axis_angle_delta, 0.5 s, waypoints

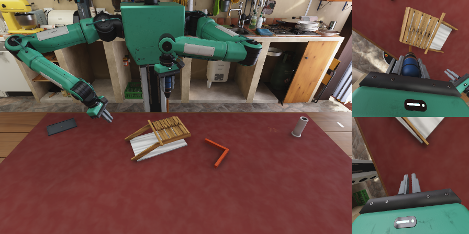R 347 -303 98, -8 40 -91, 87 -41 -26, 9. L 397 4 272, 0 -1 -100, 29 -96 1, 36. Base. Camera 1194 -165 700, -77 21 -60, 25 97 1

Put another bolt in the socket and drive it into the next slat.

right position: -7.7 -17.4 -2.6; rotation: -0.58 0.16 -0.80 27.0; gripper: 1.0
left position: 0.0 0.0 0.1; gripper: 2.6
base: 0.0 0.0 0.0
